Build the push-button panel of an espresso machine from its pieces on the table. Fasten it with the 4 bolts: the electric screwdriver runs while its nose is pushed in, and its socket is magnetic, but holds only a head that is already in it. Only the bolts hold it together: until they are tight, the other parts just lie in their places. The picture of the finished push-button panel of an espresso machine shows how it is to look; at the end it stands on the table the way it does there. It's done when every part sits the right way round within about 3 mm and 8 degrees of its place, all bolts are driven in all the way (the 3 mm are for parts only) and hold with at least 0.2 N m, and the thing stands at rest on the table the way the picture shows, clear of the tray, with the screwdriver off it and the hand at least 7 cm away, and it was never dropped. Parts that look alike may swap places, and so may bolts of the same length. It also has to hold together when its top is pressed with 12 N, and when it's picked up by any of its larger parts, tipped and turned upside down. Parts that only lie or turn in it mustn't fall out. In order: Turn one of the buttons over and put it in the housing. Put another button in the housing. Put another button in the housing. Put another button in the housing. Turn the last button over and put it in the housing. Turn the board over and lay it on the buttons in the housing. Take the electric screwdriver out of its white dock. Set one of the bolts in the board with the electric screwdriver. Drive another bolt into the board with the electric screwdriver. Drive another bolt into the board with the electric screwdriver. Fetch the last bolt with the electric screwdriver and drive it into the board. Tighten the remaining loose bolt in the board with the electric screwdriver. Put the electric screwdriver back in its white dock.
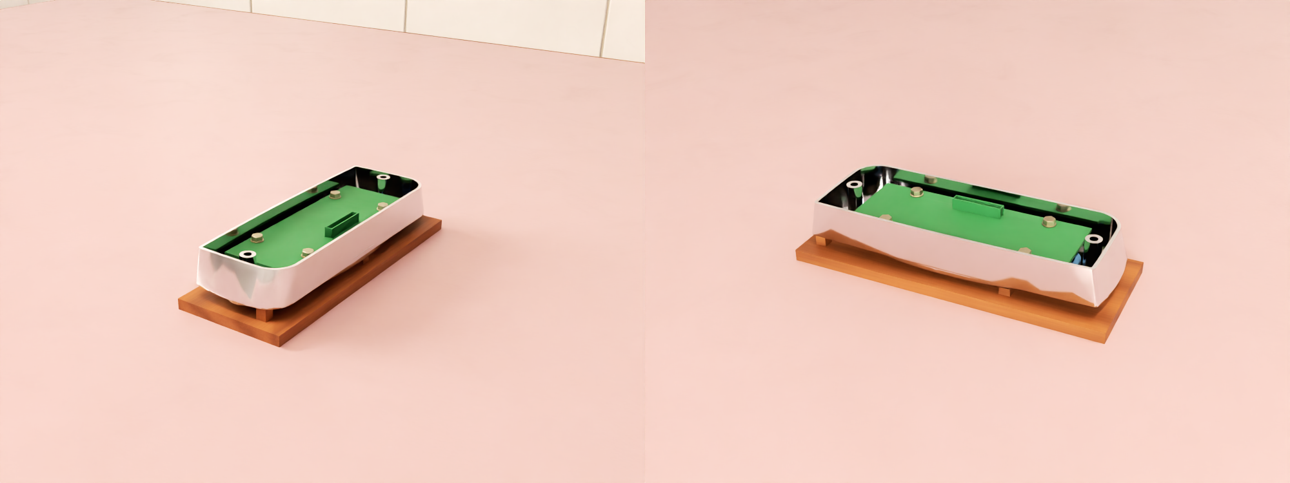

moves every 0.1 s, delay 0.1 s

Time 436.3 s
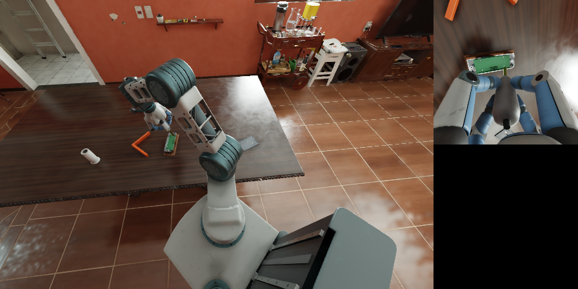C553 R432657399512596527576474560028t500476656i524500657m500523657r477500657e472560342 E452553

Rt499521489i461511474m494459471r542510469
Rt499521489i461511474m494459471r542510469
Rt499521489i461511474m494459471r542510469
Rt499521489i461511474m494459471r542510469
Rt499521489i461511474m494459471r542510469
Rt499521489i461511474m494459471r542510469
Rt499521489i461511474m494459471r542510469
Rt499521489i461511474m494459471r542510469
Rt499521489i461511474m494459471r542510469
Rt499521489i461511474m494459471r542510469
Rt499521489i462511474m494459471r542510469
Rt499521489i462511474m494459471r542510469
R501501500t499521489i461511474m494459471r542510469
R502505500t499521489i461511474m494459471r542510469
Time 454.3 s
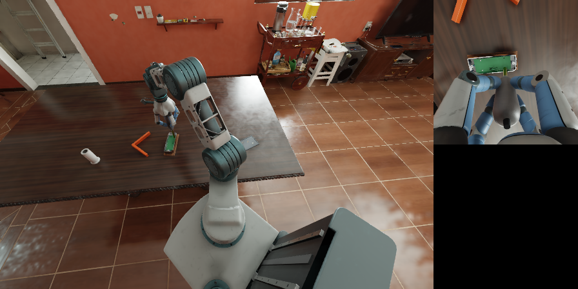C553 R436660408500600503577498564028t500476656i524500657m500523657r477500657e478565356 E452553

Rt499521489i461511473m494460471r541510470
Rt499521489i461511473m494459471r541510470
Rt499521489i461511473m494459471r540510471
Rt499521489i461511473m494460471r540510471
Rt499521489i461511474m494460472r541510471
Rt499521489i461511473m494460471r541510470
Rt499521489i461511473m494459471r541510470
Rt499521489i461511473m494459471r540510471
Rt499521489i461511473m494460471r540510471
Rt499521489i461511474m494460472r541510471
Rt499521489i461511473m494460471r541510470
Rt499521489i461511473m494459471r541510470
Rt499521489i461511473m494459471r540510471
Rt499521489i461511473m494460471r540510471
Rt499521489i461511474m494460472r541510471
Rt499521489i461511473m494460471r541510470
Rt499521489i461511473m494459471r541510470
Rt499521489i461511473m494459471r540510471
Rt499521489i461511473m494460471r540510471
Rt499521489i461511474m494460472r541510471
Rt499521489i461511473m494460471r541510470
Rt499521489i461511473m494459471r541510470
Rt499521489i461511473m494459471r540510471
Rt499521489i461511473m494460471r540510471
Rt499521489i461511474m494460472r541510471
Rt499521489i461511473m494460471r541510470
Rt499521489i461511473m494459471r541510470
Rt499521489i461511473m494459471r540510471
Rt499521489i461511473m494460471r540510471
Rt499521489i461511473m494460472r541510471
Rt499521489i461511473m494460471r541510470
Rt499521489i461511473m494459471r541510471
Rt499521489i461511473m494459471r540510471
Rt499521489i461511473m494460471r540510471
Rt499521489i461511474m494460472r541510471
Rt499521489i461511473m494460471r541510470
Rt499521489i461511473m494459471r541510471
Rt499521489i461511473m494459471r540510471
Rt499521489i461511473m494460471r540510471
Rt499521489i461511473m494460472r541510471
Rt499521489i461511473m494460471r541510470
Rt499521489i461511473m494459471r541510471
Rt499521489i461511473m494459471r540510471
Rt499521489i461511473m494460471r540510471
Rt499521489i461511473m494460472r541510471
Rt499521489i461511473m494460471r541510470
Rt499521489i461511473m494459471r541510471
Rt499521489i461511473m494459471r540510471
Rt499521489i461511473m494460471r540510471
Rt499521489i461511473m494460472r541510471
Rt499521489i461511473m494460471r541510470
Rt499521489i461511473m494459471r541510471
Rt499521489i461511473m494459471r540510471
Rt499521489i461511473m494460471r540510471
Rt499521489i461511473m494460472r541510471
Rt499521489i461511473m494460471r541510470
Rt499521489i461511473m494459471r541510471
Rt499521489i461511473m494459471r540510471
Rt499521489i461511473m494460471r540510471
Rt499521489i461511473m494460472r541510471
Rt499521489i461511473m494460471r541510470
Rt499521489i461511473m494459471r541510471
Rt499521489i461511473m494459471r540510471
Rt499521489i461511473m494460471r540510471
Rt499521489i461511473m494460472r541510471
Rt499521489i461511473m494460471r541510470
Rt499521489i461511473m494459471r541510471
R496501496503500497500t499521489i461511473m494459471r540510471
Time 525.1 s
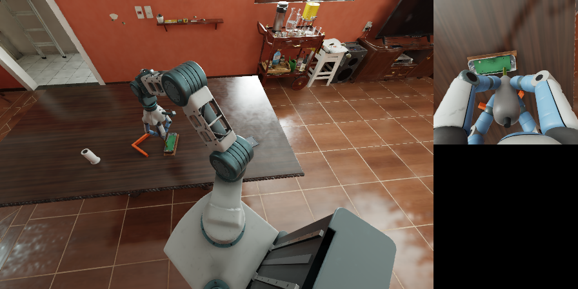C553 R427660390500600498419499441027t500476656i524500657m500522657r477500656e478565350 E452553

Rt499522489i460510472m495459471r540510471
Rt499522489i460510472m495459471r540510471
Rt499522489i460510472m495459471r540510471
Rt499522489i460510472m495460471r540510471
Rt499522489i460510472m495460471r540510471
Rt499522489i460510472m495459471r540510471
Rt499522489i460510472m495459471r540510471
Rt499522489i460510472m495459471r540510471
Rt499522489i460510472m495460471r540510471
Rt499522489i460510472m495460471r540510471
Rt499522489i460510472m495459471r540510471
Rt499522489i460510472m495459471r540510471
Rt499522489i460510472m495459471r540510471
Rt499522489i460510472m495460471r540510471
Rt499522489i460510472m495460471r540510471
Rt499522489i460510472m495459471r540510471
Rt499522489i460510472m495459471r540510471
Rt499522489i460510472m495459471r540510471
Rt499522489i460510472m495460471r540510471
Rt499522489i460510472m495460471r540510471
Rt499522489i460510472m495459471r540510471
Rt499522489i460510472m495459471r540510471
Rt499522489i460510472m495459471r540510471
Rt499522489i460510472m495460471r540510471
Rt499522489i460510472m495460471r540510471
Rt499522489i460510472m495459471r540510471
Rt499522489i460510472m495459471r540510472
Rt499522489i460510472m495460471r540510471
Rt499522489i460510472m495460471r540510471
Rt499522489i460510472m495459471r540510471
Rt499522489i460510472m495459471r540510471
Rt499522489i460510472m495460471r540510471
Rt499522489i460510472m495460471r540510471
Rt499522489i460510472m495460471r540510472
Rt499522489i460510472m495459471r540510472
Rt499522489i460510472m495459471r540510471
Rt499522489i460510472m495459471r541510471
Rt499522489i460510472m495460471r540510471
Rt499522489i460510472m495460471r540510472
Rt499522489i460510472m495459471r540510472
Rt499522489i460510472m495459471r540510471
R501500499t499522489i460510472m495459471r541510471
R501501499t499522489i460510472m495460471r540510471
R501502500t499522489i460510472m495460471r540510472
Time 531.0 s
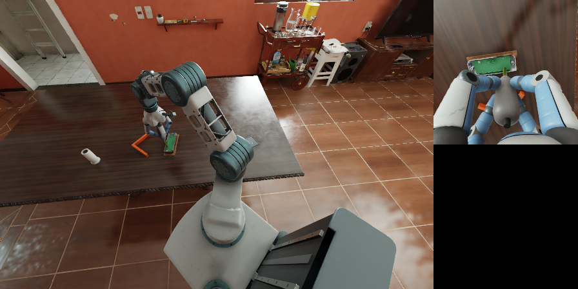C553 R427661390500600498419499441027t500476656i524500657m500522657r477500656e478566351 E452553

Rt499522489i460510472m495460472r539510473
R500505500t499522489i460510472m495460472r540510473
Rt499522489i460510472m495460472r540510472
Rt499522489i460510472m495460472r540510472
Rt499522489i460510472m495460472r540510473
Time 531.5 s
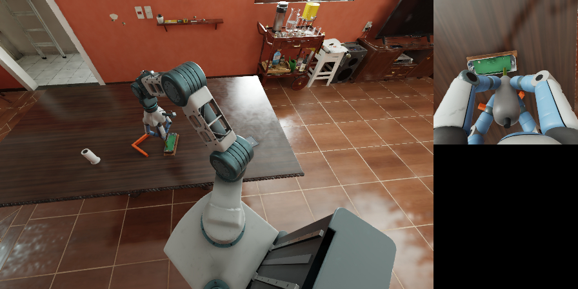C553 R427661390500600498419499441027t500476656i524500657m500522657r477500656e478566351 E452553

Rt499522489i460510472m495460472r540510473
Rt499522489i460510472m495460472r540510473
Rt499522489i460510472m495460472r540510472
Rt499522489i460510472m495460472r540510473
Rt499522489i460510472m495460472r539510473
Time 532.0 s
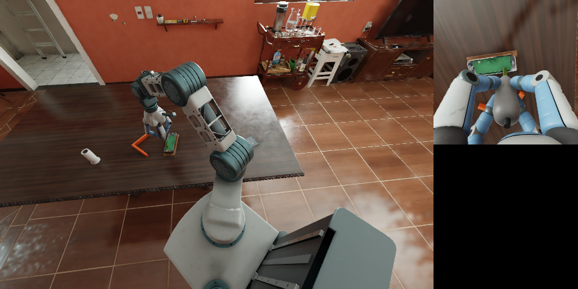C553 R427662390500600498420499441027t500476656i524500657m500522657r477500657e478566351 E452553

Rt499522489i460510472m495460472r539510473
Rt499522489i460510472m495460472r540510473
Rt499522489i460510472m495460472r540510472
Rt499522489i460510472m495460472r540510473
Rt499522489i460510472m495460472r539510473
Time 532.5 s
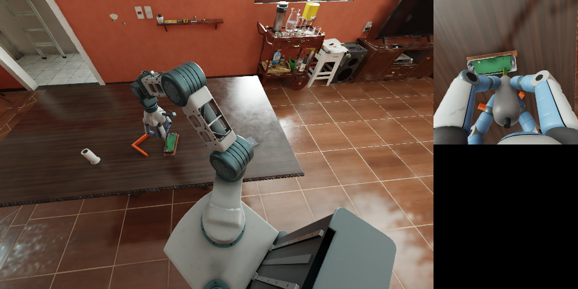C553 R427662390500600498419499441027t500476656i524500657m500522657r477500657e478566351 E452553

Rt499522489i460510472m495460472r539510473
R501505500t499522489i460510472m495460472r540510473
Rt499522489i460510472m495460472r540510472
Rt499522489i460510472m495461472r539510473
Rt499522489i460510472m495461473r539510473
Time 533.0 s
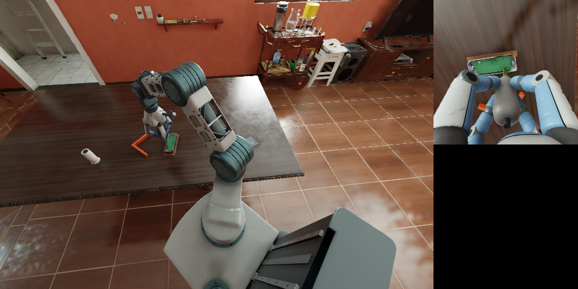C553 R427662390500600498419499441027t500476656i524500657m500522657r477500657e478566351 E452553

Rt499522489i460510472m495460472r539510473
Rt499522489i460510472m495460472r540510472
Rt499522489i460510472m495460472r540510472
Rt499522489i460510472m495461473r539510473
Rt499522489i460510472m495461473r539510473
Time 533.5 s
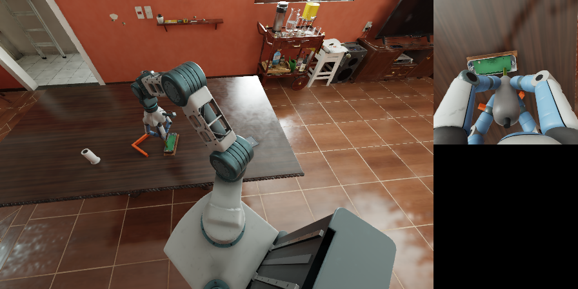C553 R427662390500600498419499441027t500476656i524500657m500522657r477500657e478566351 E452553

Rt499522489i460510472m495460472r539510473
Rt499522489i460510472m495460472r540510472
Rt499522489i460510472m495460472r540510472
R502503500499500500500t499522489i460510472m495461473r539510473
R503501500499500501500t499522489i460510472m495461473r539510473
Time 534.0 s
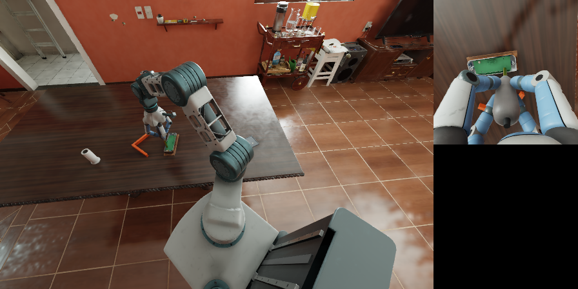C553 R427662390500600498419499441027t500476656i524500657m500522657r477500657e478566351 E452553

R507500503497500505500t499522489i460510472m495460472r539510473
R512501506494500509500t499522489i460510472m495460472r540510472
R517502509492500513500t499522489i460510472m495460471r540510472
R519504511491500515500t499522489i460510472m495460472r540510472
R521506511490500517500t499522489i460510472m495460472r540510472
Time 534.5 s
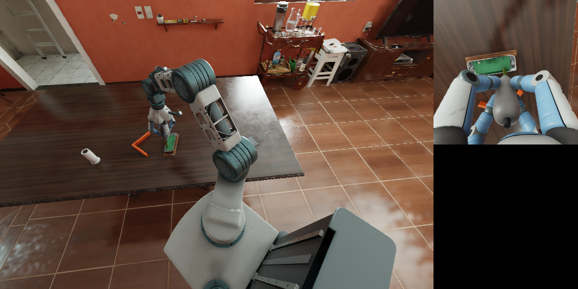C553 R431661392488599492420485442027t500476656i524500657m500522657r477500657e486565354 E452553

R522508511490500517500t499522489i460510472m495460472r540510472
R517505508492500512500t499522489i460510472m495460472r540510472
R507500503496500506500t499522488i460510471m495460472r540510472
R498491498500500499500t499522488i460510471m495460471r540510472
R495482495503500494500t499522489i460510472m495459470r540510472
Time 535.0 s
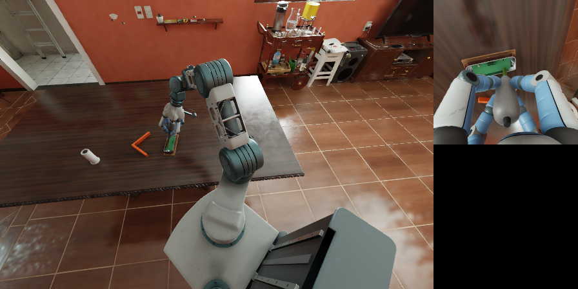C553 R439663396466592479426460445028t500476656i524500657m500522657r477500657e498569362 E452553

R495480494505503491500t499522489i460510472m495459471r541510471
R498485492506506489500t499522489i460510472m495460471r541510471
R505487491507511486500t499522488i460510471m495460471r540510471e495488475
R511487491508515483500t499522489i460510472m495459471r540510472
R520488492507520483500t499522489i460510472m495459471r540510472
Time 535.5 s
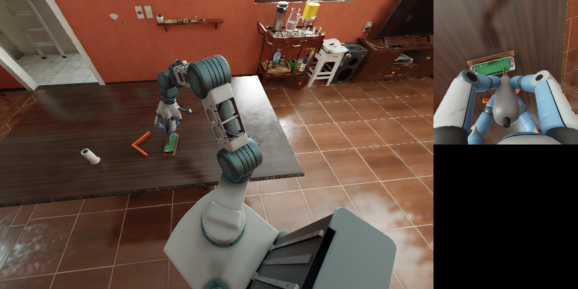C553 R439655393481598489417478449028t500476656i524500657m500522657r477500657e495562353 E452553

R528492495505524486500t499522488i460510471m495459470r541510471
R539496501503526491500t499522489i460510472m495460471r541510471
R548499507501527496500t499522488i460510471m495460471r540510471
R553500508500528498500t499522489i460510472m495460471r540510472
R553500508500527499500t499522489i460510472m495459471r540510472
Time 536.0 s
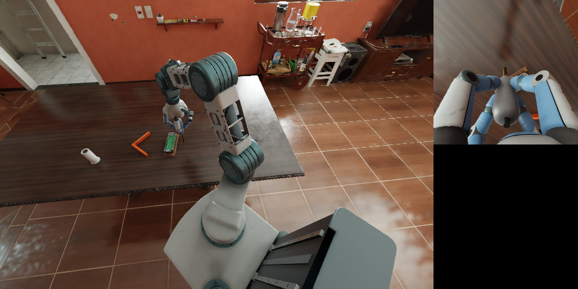C553 R456652393499600500401499488028t500476656i524500657m500522657r477500657e500556344 E452553

R552500507500527500500t499522489i460510472m495459471r541510471
R553499507500527500500t499522489i460510472m495460471r541510471
R554498507500527499500t499522488i460510471m495460471r541510471
R554498505500527499500t499522488i460510471m495460471r540510471
R553499506500527500500t499522489i460510472m495459471r540510472
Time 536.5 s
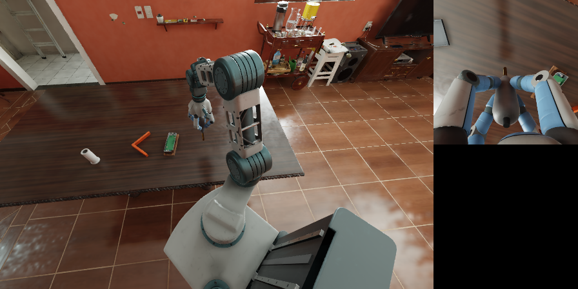C553 R484652397500600501407499538028t500476656i524500657m500522657r477500657e514554340 E452553

R553501507500527500500t499522489i460510472m495460471r540510472
R552500509500527499500t499522489i460510472m495460471r541510471e523501499
R552499509500527499500t499522489i460510472m495460471r541510471
R553497509500527500500t499522489i460510472m495459471r541510471
R553496509500526500500t499522489i460510472m495459471r540510472
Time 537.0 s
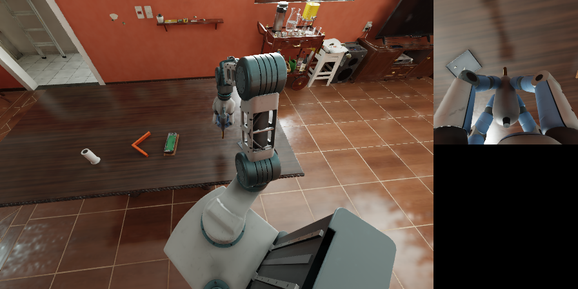C553 R512653401500600501437500578027t500476656i524500657m500522657r477500657e526554339 E452553

R552498507500526500500t499522489i460510472m495460471r540510472
R552503503501526500500t499522488i460510471m495460471r541510471
R548511502501524501500t499522489i460510472m495460471r541510471
R543519502500522501500t499522488i460510471m495459470r540510471
R535520503500518501500t499522489i460510472m495459471r540510472
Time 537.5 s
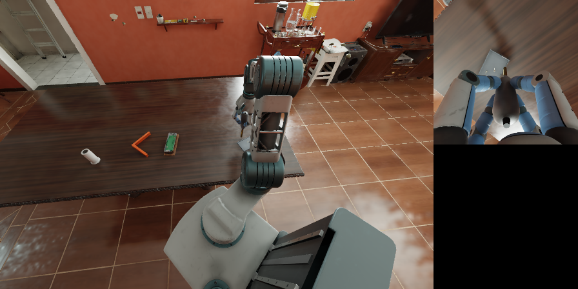C553 R539654404499600501479499598027t500476656i524500657m500522657r477500657e537555340 E452553

R527516502501513501500t499522488i460510471m495460471r540510471
R516509501501507500500t499522488i460510471m495460471r541510471
Rt499522489i460510472m495460471r541510471
Rt499522489i460510472m495459471r540510472
Rt499522489i460510472m495459471r540510472
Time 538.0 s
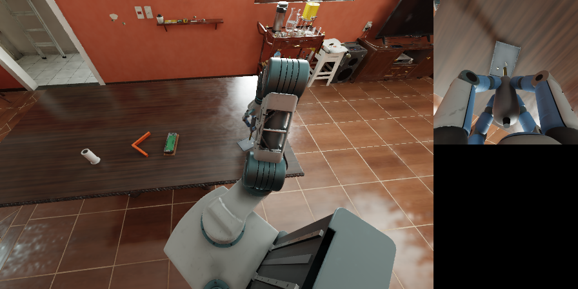C553 R551662405498600501500499600027t500476656i524500657m500522657r477500657e542558344 E452553

Rt499522488i460510471m495460471r541510471
R500499500t499522489i460510472m495460472r541510471
Rt499522488i460510471m495460471r540510471
Rt499522489i460510472m495459471r540510472
Rt499522489i460510472m495459471r540510472
Rt499522488i460510471m495460471r541510471
Rt499522489i460510472m495460472r541510471
Rt499522488i460510471m495460471r540510471
Rt499522489i460510472m495459471r540510472
Rt499522489i460510472m495459471r540510472
Rt499522488i460510471m495460471r541510471
Rt499522489i460510472m495460472r541510471
Rt499522488i460510471m495460471r540510471
Rt499522489i460510472m495459471r540510472
Rt499522489i460510472m495459471r540510472
Rt499522488i460510471m495460471r541510471
Rt499522489i460510472m495460472r541510471
Rt499522488i460510471m495460471r540510471
Rt499522489i460510472m495459471r540510472
Rt499522489i460510472m495459471r540510472
Rt499522488i460510471m495460471r541510471
Rt499522489i460510472m495460472r541510471
Rt499522488i460510471m495460471r540510471
Rt499522489i460510472m495459471r540510472
Rt499522488i460510471m495460471r540510471
Rt499522488i460510471m495460471r541510471
Rt499522488i460510471m495460471r541510471
Rt499522488i460510471m495460471r540510471
Rt499522489i460510472m495460471r540510472
Rt499522488i460510471m495460471r540510471
Rt499522488i460510471m495460471r541510471
Rt499522488i460510471m495460471r541510471
R497502498t499522488i460510471m495460471r540510471
R494505497t499522488i460510471m495460471r540510471
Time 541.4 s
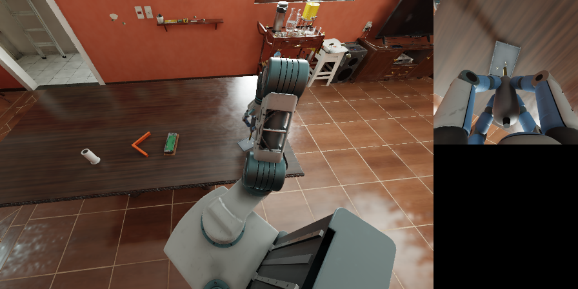C553 R551662405498600502500498600027t500476656i524500657m500522657r477500657e542558344 E452553

R494505498t499522488i460510471m495460471r540510471
R497505499t499522488i460510471m495460471r540510471
R499504500t499522488i460510471m495460471r540510471
R499503500t499522488i460510471m495460471r540510471
R499501500t499522488i460510471m495460471r540510471
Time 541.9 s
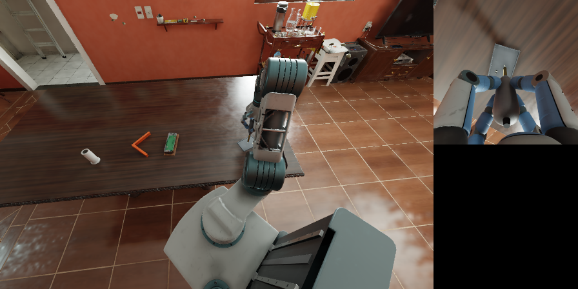C553 R549665404498600501500499600027t500476656i524500657m500522657r477500656e542558345 E452553

R499501499500503500500t499522488i460510471m495460471r540510472
R497501498500512500500t499522489i460510472m495460472r540510473
R494501497500521500500t499522489i460510472m495460472r539510473
R491502497500529500500t499522489i460510472m495460472r540510473
R490502496500535500500t499522488i460510471m495460472r539510472e495498497
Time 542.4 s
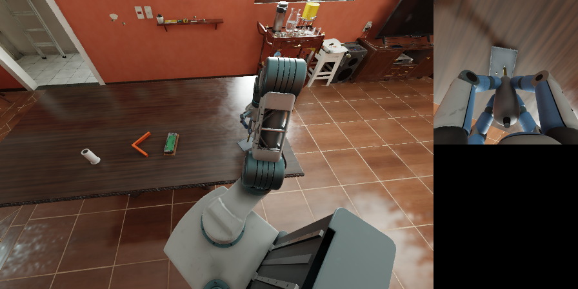C553 R548665404498600502516498599027t500476656i524500657m500522657r477500657e540558344 E452553

R489502495500540500500t499522488i460510471m495460472r539510472
R489502494500542501500t499522488i460510471m495461472r539510473
R488502494500542501500t499522488i460510471m495461473r540510472
R489502494500542501500t499522488i460510471m495461473r540510472
R490501495500541501500t499522488i460510471m495462474r540510472
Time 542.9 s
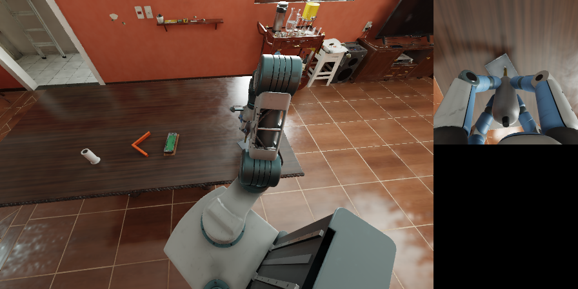C553 R543665401500600503576498565027t500476656i524500657m500522656r477500656e536556343 E452553

R490501496499538501500t499522488i460510471m495462474r540510472
R491501497499532500500t499522489i460510472m495462474r540510472
R492501497499525500500t499522488i460510471m495461473r540510472
R493501497500514501500t499522488i460510471m495461473r540510471
R494501497t499522488i460510471m495461473r540510471
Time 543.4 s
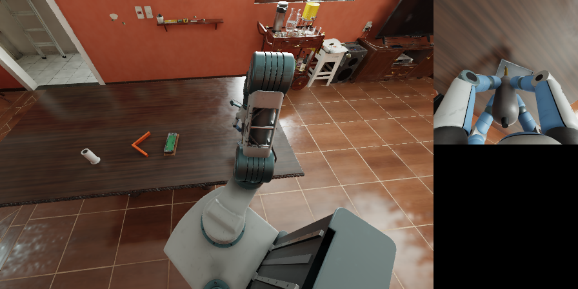C553 R539665400502600503600498508027t500476656i524500657m500522656r477500657e532554342 E452553

R495501497t499522489i460510472m495462474r540510472
R495501498t499522489i460510472m495462474r540510472
R496501499t499522488i460510471m495461473r540510471
R498500499t499522488i460510471m495461472r540510471
R499500499t499522488i460510471m495462473r540510471
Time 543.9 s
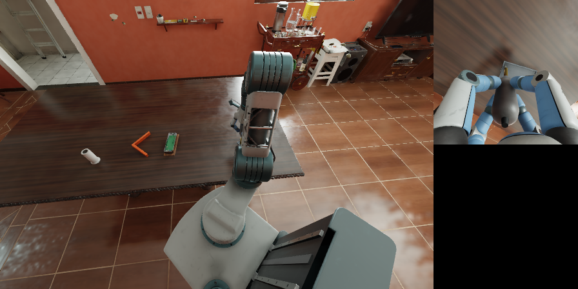C553 R536665399501600504600499503027t500476656i524500657m500522656r477500657e530553341 E452553

R499499499t499522489i460510472m495461473r540510472
R499497499t499522489i460510472m495461473r540510472
R501495499t499522488i460510471m495460471r540510471
R505490496t499522488i460510471m495460471r541510471
R508487493t499522488i460510471m495460472r540510471e507497488
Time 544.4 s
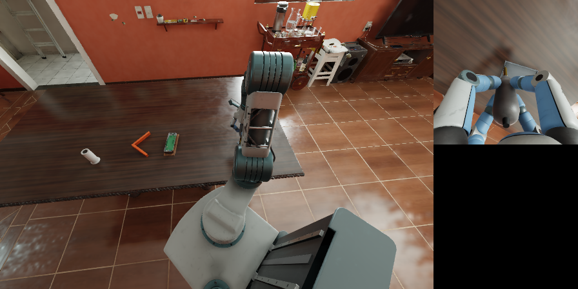C553 R536664398501600503600499504027t500476656i524500657m500522656r477500657e530553340 E452553

R506491494t499522488i460510471m495461472r540510472
Rt499522488i460510471m495461472r540510472
Rt499522488i460510471m495460472r540510471
Rt499522489i460510472m495460472r540510472
Rt499522488i460510471m495460472r540510471
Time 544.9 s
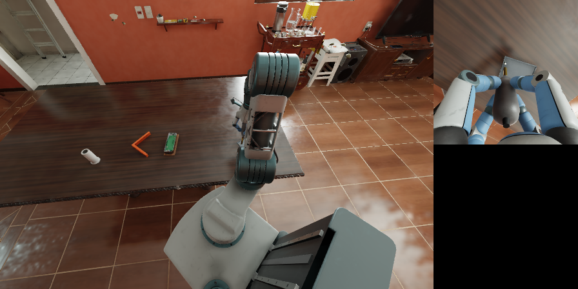C553 R538661396501600503600499504027t500476656i524500657m500522656r477500657e532552337 E452553

Rt499522488i460510471m495461472r540510471
Rt499522488i460510471m495461472r540510471
Rt499522488i460510471m495460472r540510471
Rt499522489i460510472m495460472r540510472
Rt499522488i460510471m495460472r540510471
Rt499522488i460510471m495461472r540510471
Rt499522488i460510471m495461472r540510471
Rt499522488i460510471m495460472r540510471
Rt499522489i460510472m495460472r540510472
Rt499522488i460510471m495460472r540510471
Rt499522488i460510471m495461472r540510471
Rt499522488i460510471m495461472r540510471
Rt499522488i460510471m495460472r540510471
Rt499522489i460510472m495460472r540510472
Rt499522488i460510471m495460472r540510471
Rt499522488i460510471m495461472r540510471
Rt499522488i460510471m495461472r540510471
Rt499522488i460510471m495460472r540510471
Rt499522489i460510472m495460472r540510472
Rt499522488i460510471m495460472r540510471
Rt499522488i460510471m495461472r540510471
Rt499522488i460510471m495461472r540510471
Rt499522488i460510471m495460472r540510471
Rt499522488i460510471m495460472r540510471
Rt499522488i460510471m495460472r540510471
Rt499522488i460510471m495461472r540510471
Rt499522488i460510471m495461472r540510471
R503499498501500501500t499522488i460510471m495460472r540510471
R509500493505500506500t499522488i460510471m495460472r540510471
R516501486510500511500t499522488i460510471m495460472r540510471
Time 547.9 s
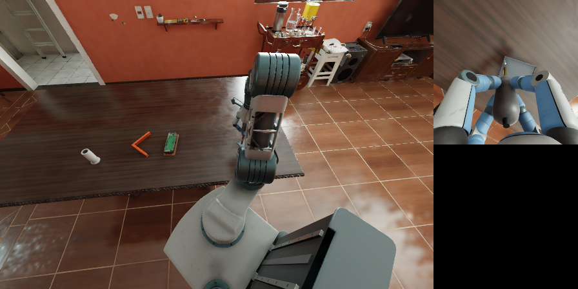C553 R540661395498600506600502504027t500476656i524500657m500522656r477500657e535552335 E452553

R522503479514500516500t499522488i460510471m495461472r540510471
R525506477517499519500t499522488i460510471m495460472r540510471
R527510476519499521500t499522488i460510471m495460472r540510471
R527513477520500522500t499522489i460510472m495460472r540510472
R525517478520500523500t499522488i460510471m495460472r540510471
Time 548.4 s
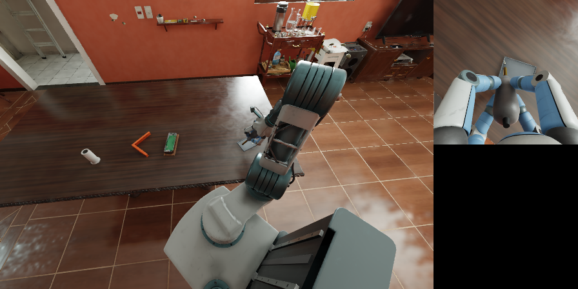C553 R550665386470590531595529509027t500476656i524500657m500522656r477500657e550552324 E452553

R523521479520500522500t499522488i460510471m495460472r540510471
R521524481520500522500t499522488i460510471m495461472r540510471
R519527483520500521500t499522488i460510471m495461472r540510471
R517530486519500521500t499522488i460510471m495460472r540510471
R513529489517500519500t499522488i460510471m495460472r540510471
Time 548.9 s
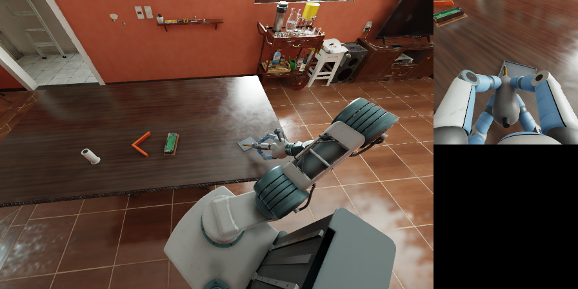C553 R560677377440557557578557524027t500476656i524500657m500522656r477500656e589573320 E452553

R506526493514500515500t499522489i460510472m495461473r540510472
R501519496510501509500t499522489i460510472m495461473r540510472
R499509498505501504500t499522489i460510472m495461473r540510472
R500502499t499522488i460510471m495460472r540510471
Rt499522488i460510471m495460472r540510472
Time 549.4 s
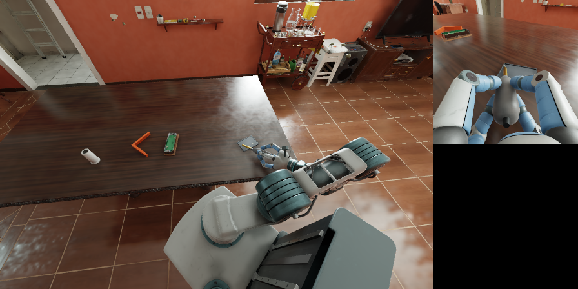C553 R563686375432533565566566536027t500476656i524500657m500522656r477500657e607604314 E452553

Rt499522488i460510471m495461472r540510472
Rt499522489i460510472m495461473r540510472
Rt499522489i460510472m495461473r540510472
Rt499522489i460510472m495461473r540510472
Rt499522488i460510471m495460472r540510471
Rt499522488i460510471m495460472r540510471
Rt499522489i460510472m495461473r540510472
Rt499522488i460510471m495461473r540510472
Rt499522489i460510472m495461473r540510472
Rt499522489i460510472m495460473r540510472
Rt499522489i460510472m495460473r540510472
Rt499522488i460510471m495461472r540510471
Rt499522489i460510472m495460472r540510472
Rt499522489i460510472m495460472r540510472
Rt499522489i460510472m495460472r540510472
Rt499522489i460510472m495460472r540510472
Rt499522489i460510472m495460472r540510472
Rt499522489i460510472m495460472r540510472
Rt499522489i460510472m495460472r540510472
Rt499522489i460510472m495460472r540510472
Rt499522489i460510472m495460472r540510472
Rt499522489i460510472m495460472r540510472
Rt499522489i460510472m495460472r540510472
Rt499522489i460510472m495460472r540510472
Rt499522489i460510472m495460472r540510472
Rt499522489i460510472m495460472r540510472
Rt499522489i460510472m495460472r540510472
R500500500t499522489i460510472m495460472r540510472
R500502502t499522489i460510472m495460472r540510472
R499504503500499501500t499522489i460510472m495460472r540510472
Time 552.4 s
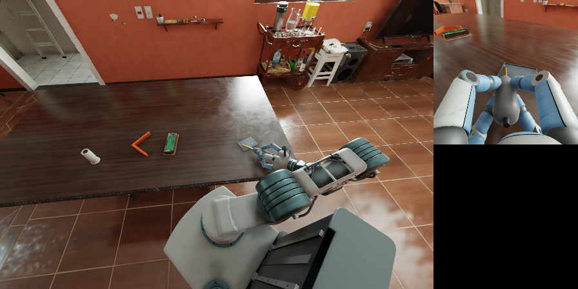C553 R563686375432534565566566535027t500476656i524500657m500522657r477500657e607604314 E452553

R498504504t499522489i460510472m495460472r540510472
R497502504500500500500t499522489i460510472m495460472r540510472
R496500503t499522489i460510472m495460472r540510472
R495500503t499522488i460510472m495460471r541510471
R495501504t499522489i460510472m495460472r541510471
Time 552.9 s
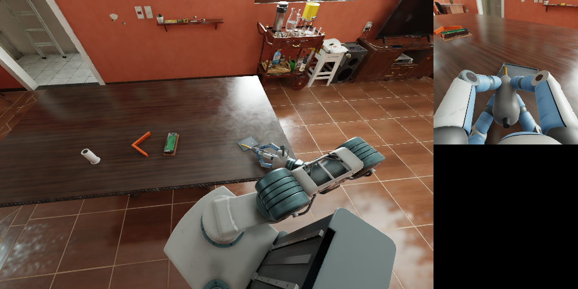C553 R561687377432533565566566536027t500476656i523500657m500522657r477500657e607605317 E452553

R495501505t499522488i460510471m495460471r540510471
R495500504t499522489i460510472m495460471r541510471
R495500504t499522489i460510472m495460471r541510471
R495500503t499522489i460510472m495460472r541510471
R496500503t499522489i460510472m495460471r541510471
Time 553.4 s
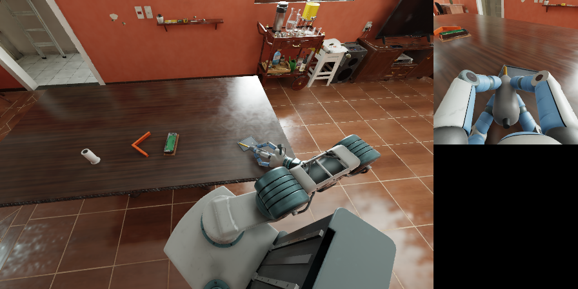C553 R559688379431533565566566536027t500476656i523500657m500522657r477500657e606606319 E452553

R497500502t499522489i461510472m495460472r541510471
R496501503t499522489i461510472m495460472r540510471
R495502504t499522489i461510472m495460472r540510472
R495502504t499522489i461510472m495460472r540510471
Rt499522489i461510472m495460472r540510471
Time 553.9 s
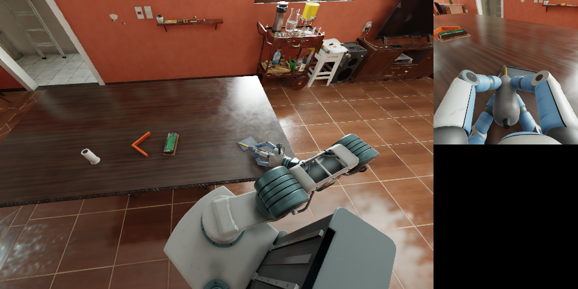C553 R558688380432533565566566536027t500476656i523500656m500522657r477500657e605606320 E452553

Rt499522489i461510472m495460472r541510471
R499499500t499522489i461510472m495460472r541510471
R501498498t499522489i461510472m495460472r541510471
R504495495t499522489i461510473m495460472r540510472
R506491494499500499500t499522488i461510472m495460471r541510470
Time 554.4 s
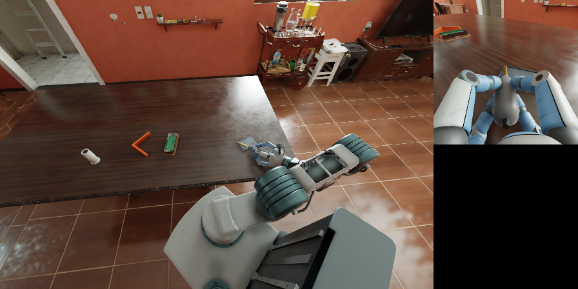C553 R558687379431533565566566536027t500476656i523500656m500522657r477500657e606605319 E452553

R504484495495500495500t499522489i461510473m495460472r541510471
R500477499491500490500t499522488i461510472m495460472r541510471
R496469502487499485500t499522488i461510472m495460472r540510471
R494463503484499482500t499522489i461510473m495460472r540510472
R490461503481499480500t499522489i461510472m495460472r540510471e427420499
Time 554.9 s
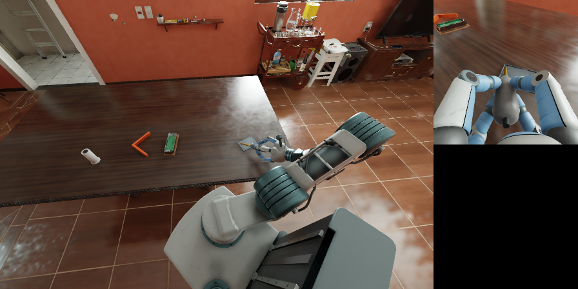C553 R559677378439553558576559527027t500476656i523500656m500522657r477500657e598585320 E452553

R487462505481500479500t499522489i461510473m495460472r541510471
R485464507481500479500t499522489i461510473m495460472r541510471
R483467510481500479500t499522489i461510473m495460472r541510471
R482472513481500479500t499522488i461510472m495460471r540510471
R481475515481500479500t499522488i461510472m495460471r540510471
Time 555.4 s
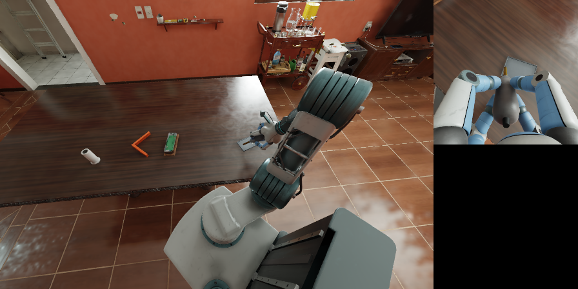C553 R551659381469590530595529510027t500476656i523500656m500522657r477500657e551550316 E452553

R480480517481500479500t499522489i461510473m495460472r541510471
R480485517482500480500t499522489i461510473m495460472r541510471
R483490514486500484500t499522489i461510473m495460471r541510471
R488493510490500489500t499522489i461510473m495460471r541510471
R494496505495501494500t499522489i461510473m495460471r541510471
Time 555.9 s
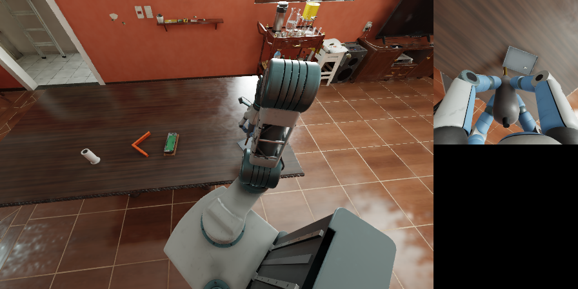C553 R544653387497600505600503506027t500476656i523500656m500522657r477500657e536549322 E452553

Rt499522489i461510473m495460471r541510471
R500499501500500499500t499522489i461510473m495459471r541510471
Rt499522489i461510473m495459471r541510471
Rt499522489i461510473m495460471r541510470
Rt499522489i461510473m494460472r541510470
